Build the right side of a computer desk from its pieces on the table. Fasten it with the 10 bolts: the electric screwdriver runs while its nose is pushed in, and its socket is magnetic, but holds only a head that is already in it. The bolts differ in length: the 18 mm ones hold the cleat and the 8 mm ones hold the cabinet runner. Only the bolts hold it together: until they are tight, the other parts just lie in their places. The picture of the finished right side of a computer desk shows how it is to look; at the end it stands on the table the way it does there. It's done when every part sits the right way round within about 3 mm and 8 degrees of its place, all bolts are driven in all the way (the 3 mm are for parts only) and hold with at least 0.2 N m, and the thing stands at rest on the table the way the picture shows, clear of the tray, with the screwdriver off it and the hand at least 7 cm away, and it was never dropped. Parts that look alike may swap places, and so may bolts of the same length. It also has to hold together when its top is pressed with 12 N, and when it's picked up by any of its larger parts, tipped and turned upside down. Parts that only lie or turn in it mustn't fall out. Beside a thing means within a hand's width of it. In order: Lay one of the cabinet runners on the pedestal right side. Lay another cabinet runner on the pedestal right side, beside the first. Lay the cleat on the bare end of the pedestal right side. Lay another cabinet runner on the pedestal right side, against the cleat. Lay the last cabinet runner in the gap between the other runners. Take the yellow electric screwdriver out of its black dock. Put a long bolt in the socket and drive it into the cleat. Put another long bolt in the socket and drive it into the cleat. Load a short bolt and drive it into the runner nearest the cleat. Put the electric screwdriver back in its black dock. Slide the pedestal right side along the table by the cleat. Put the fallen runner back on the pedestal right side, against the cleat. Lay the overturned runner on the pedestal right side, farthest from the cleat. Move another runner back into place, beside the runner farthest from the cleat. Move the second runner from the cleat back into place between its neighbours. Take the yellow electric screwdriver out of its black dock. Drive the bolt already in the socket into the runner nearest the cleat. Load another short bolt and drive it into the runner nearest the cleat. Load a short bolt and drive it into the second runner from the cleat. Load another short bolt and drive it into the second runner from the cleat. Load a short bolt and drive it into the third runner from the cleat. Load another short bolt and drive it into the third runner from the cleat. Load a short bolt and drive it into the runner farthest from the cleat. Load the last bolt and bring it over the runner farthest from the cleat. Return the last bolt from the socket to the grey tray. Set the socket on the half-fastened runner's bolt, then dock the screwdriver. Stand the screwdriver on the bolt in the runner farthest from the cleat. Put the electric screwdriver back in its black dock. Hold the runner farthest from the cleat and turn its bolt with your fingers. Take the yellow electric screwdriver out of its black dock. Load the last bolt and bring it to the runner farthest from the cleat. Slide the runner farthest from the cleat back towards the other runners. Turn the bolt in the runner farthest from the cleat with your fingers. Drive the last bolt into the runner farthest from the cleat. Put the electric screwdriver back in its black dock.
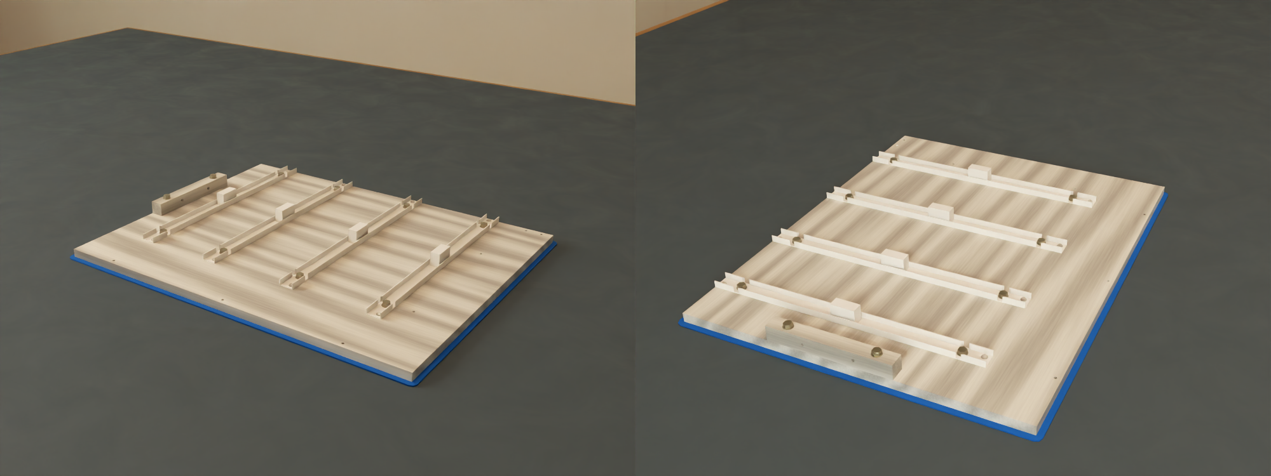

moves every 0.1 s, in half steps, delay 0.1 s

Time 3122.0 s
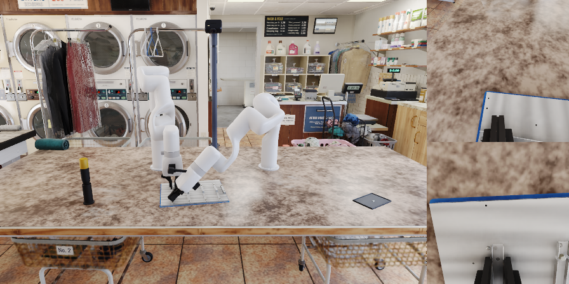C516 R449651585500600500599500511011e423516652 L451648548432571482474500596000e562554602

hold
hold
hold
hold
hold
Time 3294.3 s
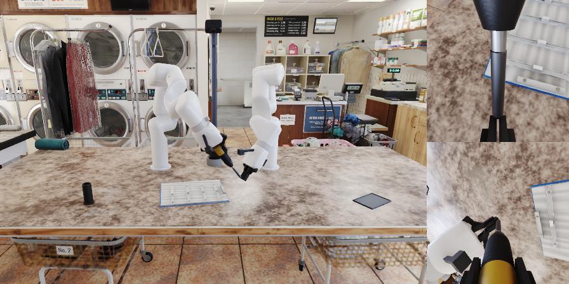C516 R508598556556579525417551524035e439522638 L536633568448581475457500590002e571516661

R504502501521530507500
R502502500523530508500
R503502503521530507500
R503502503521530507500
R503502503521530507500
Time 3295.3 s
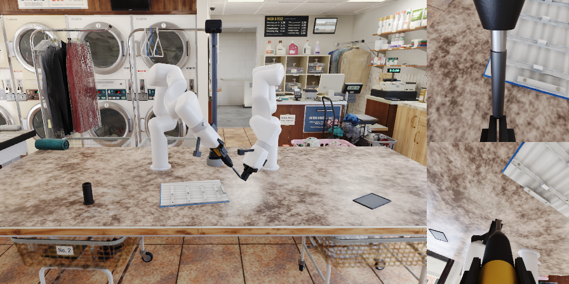C516 R508598556556579525439519577035e439522638 L536633568448582475457500590002e571516661

R502502500523530508500
R502500500519526507500
R502498500512516503500
R502498500
R500498500
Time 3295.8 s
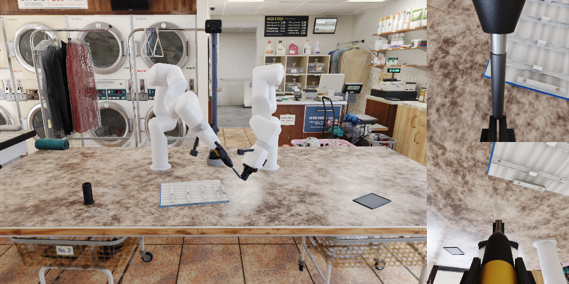C516 R508598556556579524458501591035e439522638 L536632568448581475457500590002e571516661

hold
hold
hold
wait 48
L500500500500500500514
L500500500500500500508
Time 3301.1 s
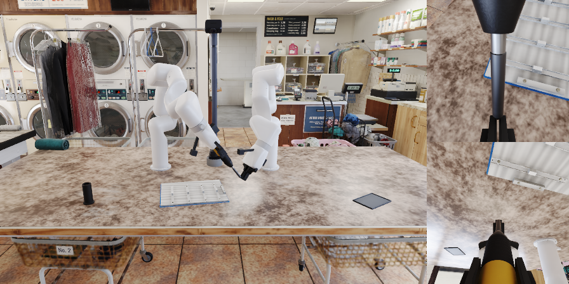C516 R508598556556579524459501591035e439522638 L535632568448581475457500590002e571516661

hold
L500502500
hold
hold
hold
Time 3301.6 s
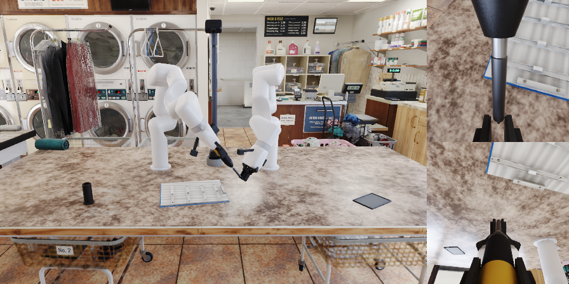C516 R508598556556579525459501591035e439522638 L535632568447581475457500590014e571516660

hold
hold
hold
hold
hold
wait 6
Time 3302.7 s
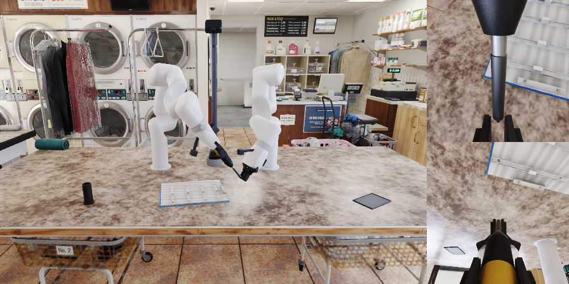C516 R508598556556579525459501591035e439522638 L535632568447581475457500590014e571516660

hold
hold
hold
hold
hold
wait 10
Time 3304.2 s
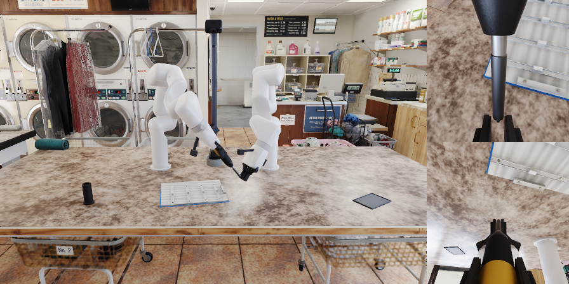C516 R508598556556579525459501591035e439522638 L535632568447581475457500590014e571516660

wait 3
R498496500500500500500 L502500500
R485488500498498501500 L515504508
R470480503495496503500 L530504514500500498512
R450482516490494508500 L543490519501500494500
R441490530486488513500 L551468519505502489500
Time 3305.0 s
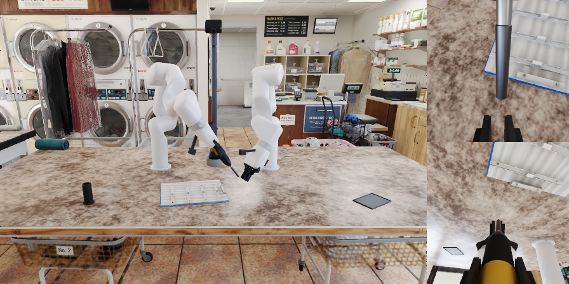C516 R505596556555580524457503590035e438521640 L539633570448582475457500590014e570516662

R445494531486488513500 L549444519509502482500e431530584
R455498524489490510500 L540426512512502476500
R464500522492492508500 L537416509513502474500e443538562
R466498520492492508500 L539414510513502472500
R452500527491488512500 L538414512514502470500
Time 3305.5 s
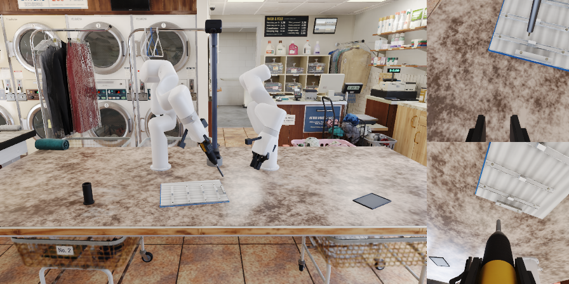C516 R492595563544588519449508586035e427517649 L550618574463591482459501591026e553524682

R433502535486484515500 L541412510516500471500e472520512
R421504542483482518500 L541414510516500471500
R418506547484480521500e425500551 L539418510515502473500
R415510549484480521500 L533428506512502476500
R412514548486480523500 L530440505511502480500e494498482
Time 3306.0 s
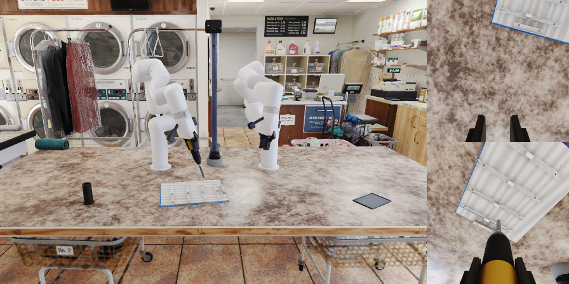C516 R474596573528595512435510576035e412515661 L561595577488599493460501591026e547529686

R414518548486478523500 L521456505508502484500
R418518545488478524500 L514472503507500489500
R428520540491482520500 L506486501503500495500
R442520533494486517500
R466522518498492510500
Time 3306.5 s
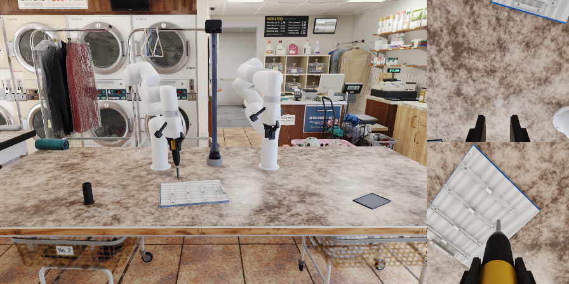C516 R452602585506600502421504561035e397519676 L566584579500600499460501592026e546528683

R488522507499496504500
hold
R500504500
hold
hold
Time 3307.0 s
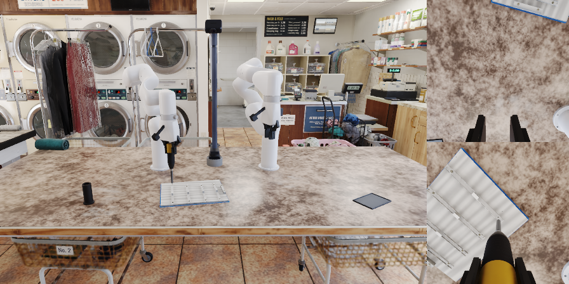C516 R447606588502600500418501558035e395520679 L566584579500600499461501592026e546528683

hold
hold
hold
hold
hold
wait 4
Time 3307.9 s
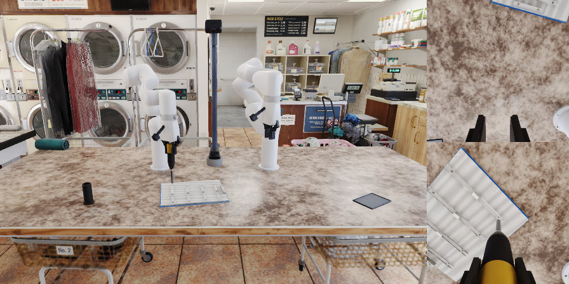C516 R447606588502600500418501558035e395520679 L566584579500600499461501592026e546528683

hold
hold
hold
hold
hold
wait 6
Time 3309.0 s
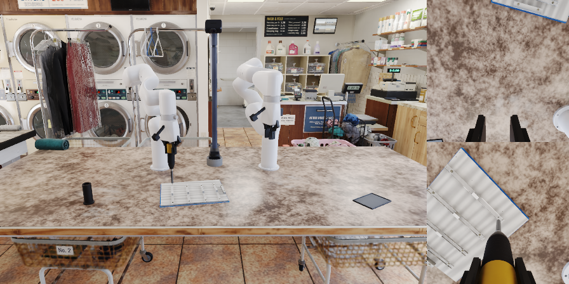C516 R447606588502600500418501558035e395520679 L566584579500600499461501592026e546528683

hold
hold
hold
hold
hold
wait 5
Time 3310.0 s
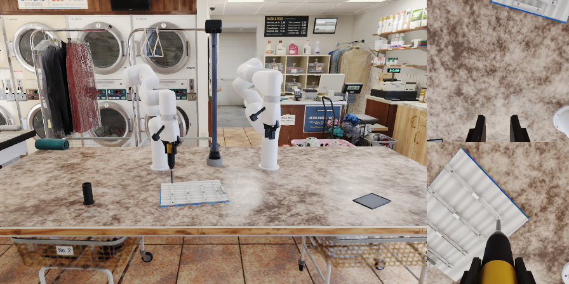C516 R447606588502600500418501558035e395520679 L566584579500600499461501592026e546528683

hold
hold
hold
hold
hold
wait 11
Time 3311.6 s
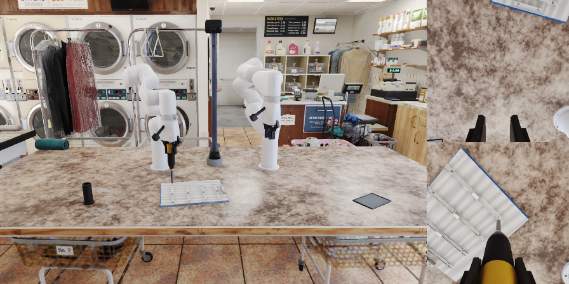C516 R447606588502600500418501558035e395520679 L566584579500600499461501592026e546528683

hold
hold
hold
hold
hold
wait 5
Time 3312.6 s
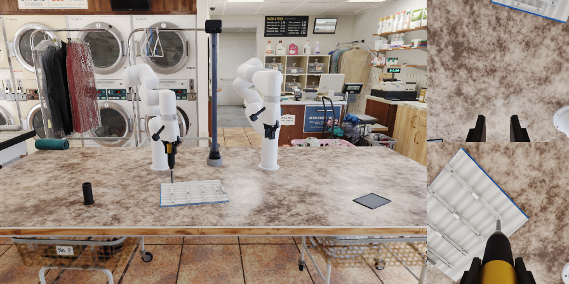C516 R447606588502600500418501558035e395520679 L566584579500600499461501592026e546528683

hold
hold
hold
hold
hold
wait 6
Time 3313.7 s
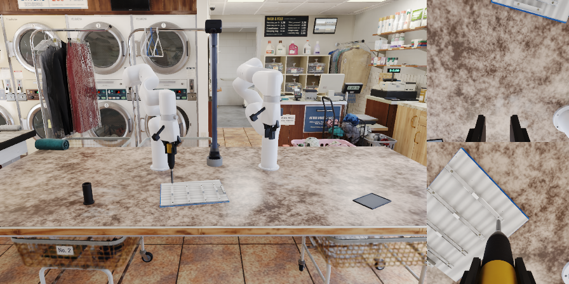C516 R447606588502600500418501558035e395520679 L566584579500600499461501592026e546528683

hold
hold
hold
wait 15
R499500498
R497504495e498500493
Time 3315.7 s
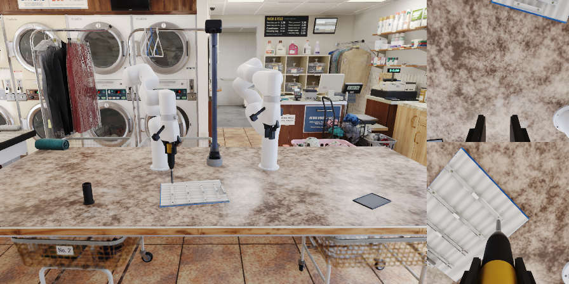C516 R447606588502600500418501558035e395520679 L566584579500600499461501592026e546528683

R497508495
R499508498
R500508500
R500508500
R500506500
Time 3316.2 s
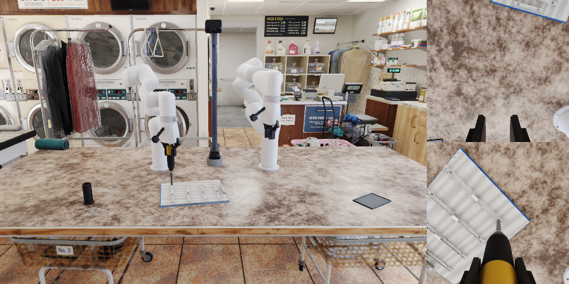C516 R447609587502600500418501558035e396520677 L566584579500600499461501592026e546528683

R500504500
R500502498
R500504500
hold
hold
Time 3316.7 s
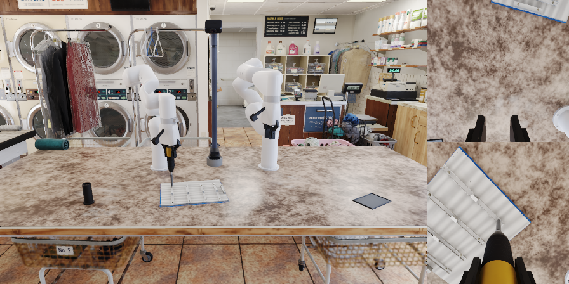C516 R447611587502600501418501558035e396519677 L566584579500600499461501592026e546528683

hold
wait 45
R500500500
R500502500
hold
R500500498
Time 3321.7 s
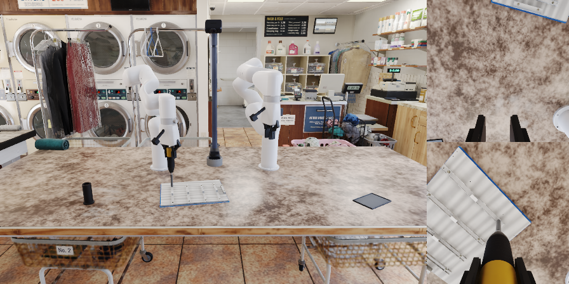C516 R447611587502600500418501558035e396519677 L566584579500600499461501592026e546528683

hold
R502498500
R501498502498500500500
R500498502
hold
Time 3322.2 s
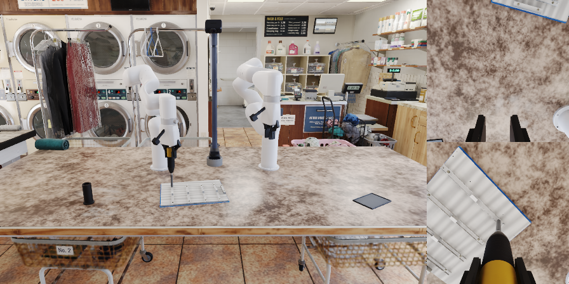C516 R447611587501600500418501558035e396519677 L566584579500600499461501592026e546528683

R498498500
R498498500
R499498498
hold
R502500500
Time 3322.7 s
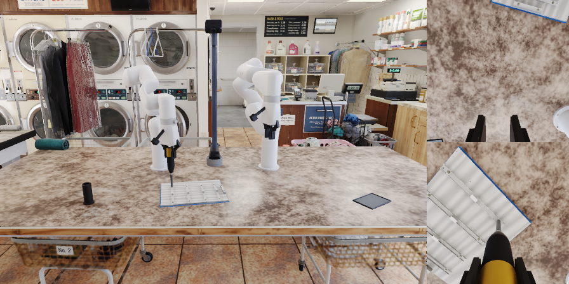C516 R447611587502600500418501558035e396520677 L566584579500600499461501592026e546528683

hold
hold
hold
hold
hold
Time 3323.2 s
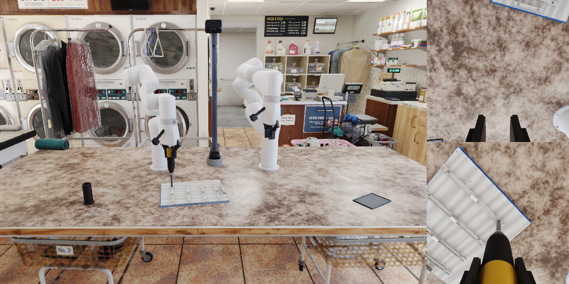C516 R447611587502600500418501558035e396519677 L566584579500600499461501592026e546528683

hold
hold
hold
hold
hold
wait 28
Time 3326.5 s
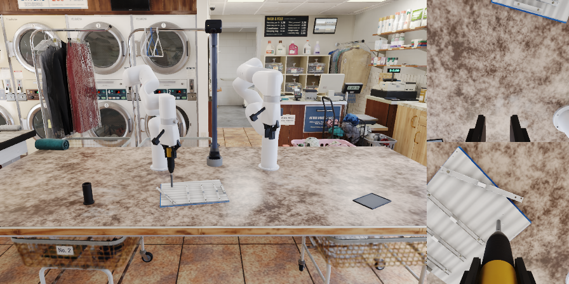C516 R447611587502600500418501558035e396519677 L566584579500600499461501592026e546528683

hold
hold
hold
hold
hold
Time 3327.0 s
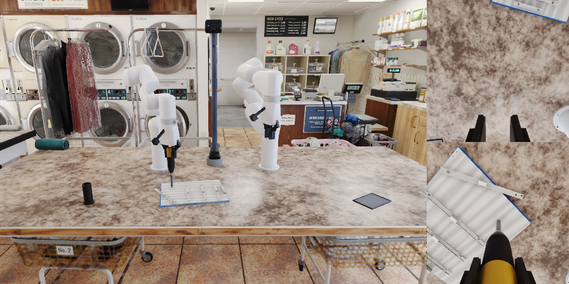C516 R447611587502600500418501558035e396519677 L566584579500600499461501592026e546528683

hold
hold
hold
hold
hold
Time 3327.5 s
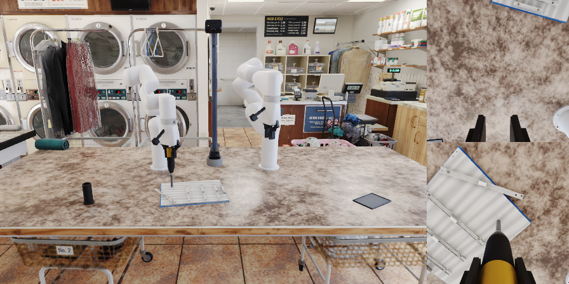C516 R447611587502600500418501558035e396519677 L566584579500600499461501592026e546528683

hold
hold
hold
hold
hold
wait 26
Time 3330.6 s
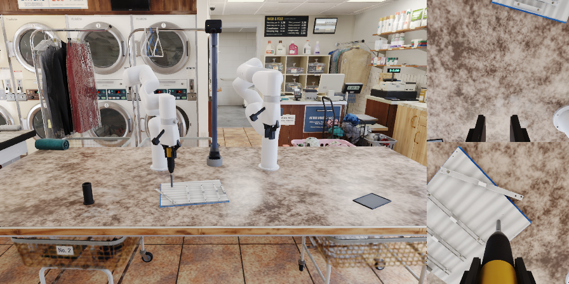C516 R447611587502600500418501558035e396519677 L566584579500600499461501592026e546528683

hold
hold
hold
hold
hold
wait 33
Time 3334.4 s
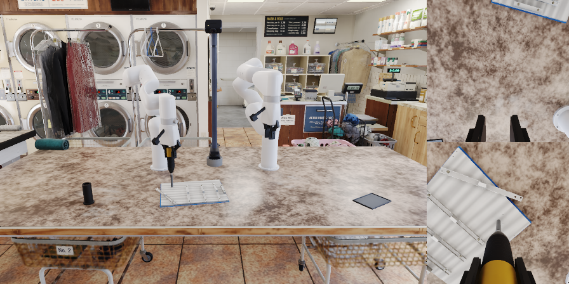C516 R447611587502600500418501558035e396519677 L566584579500600499461501592026e546528683

hold
hold
hold
hold
hold
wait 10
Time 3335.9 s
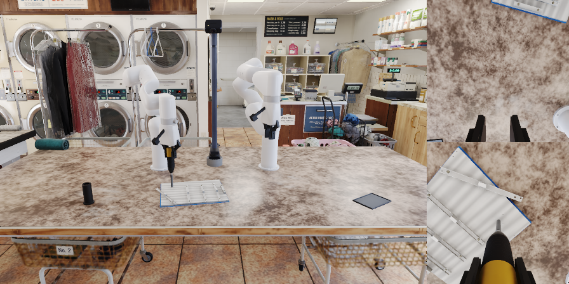C516 R447611587502600500418501558035e396519677 L566584579500600499461501592026e546528683

hold
hold
hold
hold
hold
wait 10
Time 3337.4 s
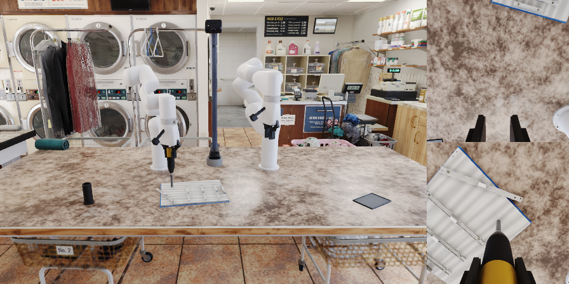C516 R447611587502600500418501558035e396519677 L566584579500600499461501592026e546528683

hold
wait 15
R500498500
hold
R500496498
R500494498
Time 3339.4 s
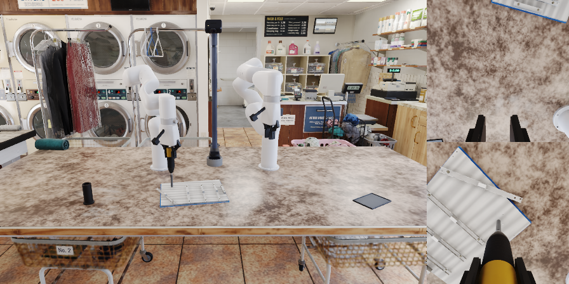C516 R447611587502600500418501558035e396520677 L566584579500600499461501592026e546528683

hold
R500494500
R500492500
hold
hold
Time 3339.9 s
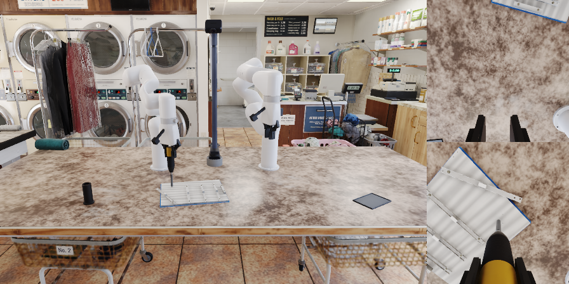C516 R447610587502600500418501558035e396520677 L566584579500600499461501592026e546528683

hold
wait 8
R500490500
R500476500
R500466500
R498470500
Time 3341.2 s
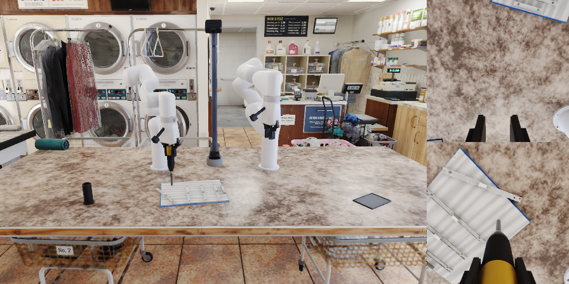C516 R447608587502600500418501558035e396520678 L566584579500600499461501592026e546528683

R500480500
hold
R500496500
hold
hold
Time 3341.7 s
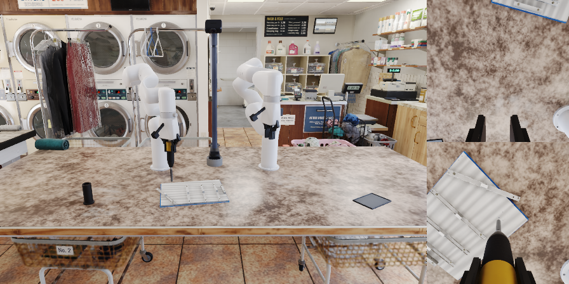C516 R447604587502600500418501558035e395520679 L566584579500600499461501592026e546528683

hold
hold
hold
hold
hold
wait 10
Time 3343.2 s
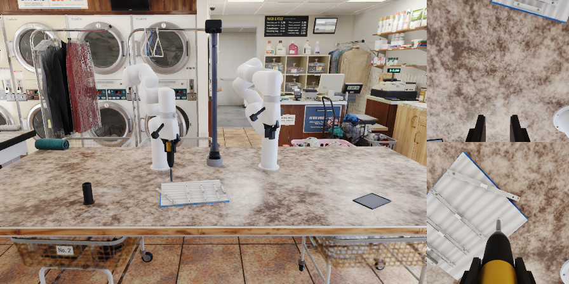C516 R447604587502600500418501558035e395520679 L566584579500600499461501592026e546528683

hold
hold
hold
hold
hold
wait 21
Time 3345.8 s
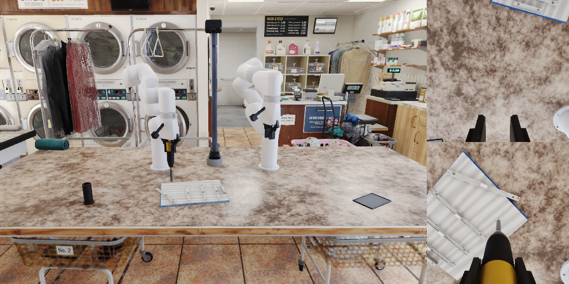C516 R447604587502600500418501558035e395520679 L566584579500600499461501592026e546528683

hold
hold
hold
hold
hold
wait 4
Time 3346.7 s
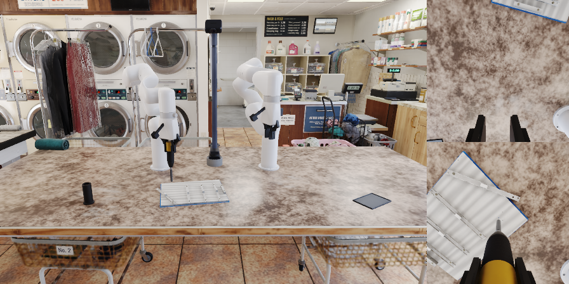C516 R447604587502600500418501558035e395520679 L566584579500600499461501592026e546528683

hold
hold
hold
hold
hold
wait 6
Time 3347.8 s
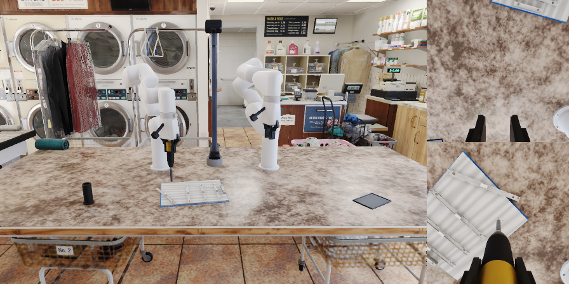C516 R447604587502600500418501558035e395520679 L566584579500600499461501592026e546528683

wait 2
R498496501 L500500498
R484492506500504500500 L497502481500498500500
R467488510500510500500 L494502459500494500500
R444482517500516500500e474522539 L489502435500492500500e519476441
R424476524501522502500 L487502414500490500500
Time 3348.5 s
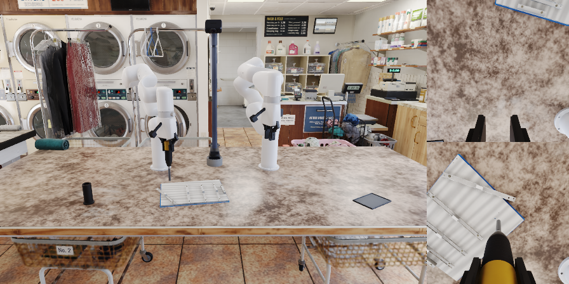C516 R443603588502600500420501560035e393522682 L565585574500600499459501591026e547526680

R413476527502526500500 L483504403500488498500e543470410
R408482528502526500500 L482506399500486498500
R408484528500526502500e491534560 L469508401498482500500e548486409
R406486530500526502500 L460510403496478501500e510508412
R415490526502524500500 L444516412496476501500
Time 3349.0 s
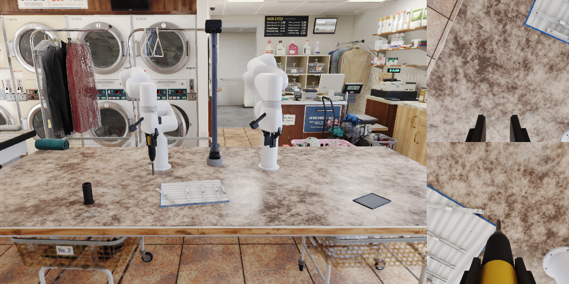C516 R420598595501600500436501577035e388531698 L561586549501600501447500585026e559519655

R424492522502522500500 L438528420498472500500
R440494518501516502500 L432536435498470500500
R455496513500512502500 L430538451500470500500
R462498511500512500500e505510514 L442532467500472502500
R462498511500512500500 L452528480498478501500
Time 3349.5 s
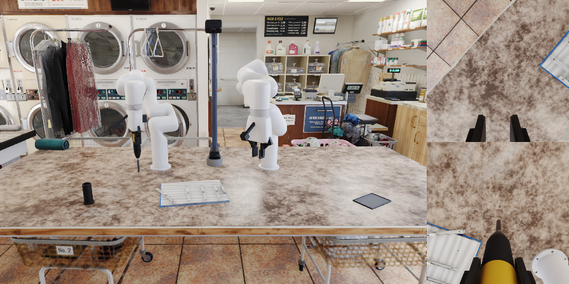C516 R402596601500600500451500587035e391536708 L544592530501600500427500568026e547531636

R467498510500510500500 L448526485498478500500
R473500508500506500500 L432534491500474500500
R482500506500504500500 L420540498500468500500
L417542504498464500500
L406544511500466500500
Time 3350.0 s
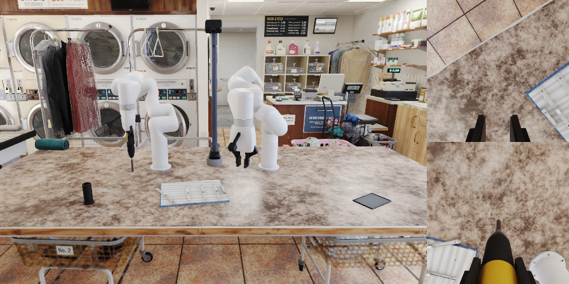C516 R394596604501600500458501591035e393538711 L525602527501600500411501545026e537540632

L405546517500466500500
L409544525500464502500
L412542531500466502500
L413544534500466500500
L410544537498466500500
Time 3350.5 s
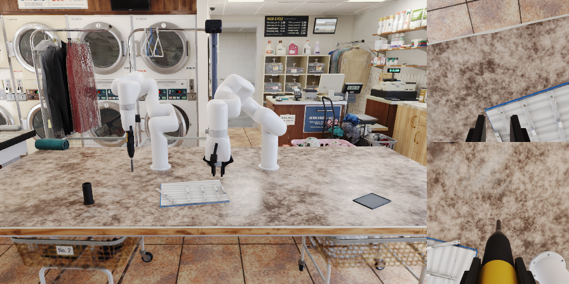C516 R394597604501600500458500591035e393538711 L502613532500600500401500516026e530547635

L414542538498468500500
L416540541500468500500
L417540541500468500500
L415540544500470502500
L415542544500470502500
